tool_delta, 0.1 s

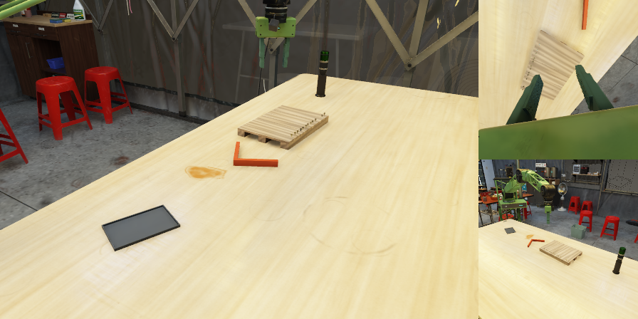R 106 252 1130, -1 100 0, -99 -1 -11, 60. Base. Camera 506, 0 45 89, 100 0 0

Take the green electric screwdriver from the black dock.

R500499501500500500500 B521512501
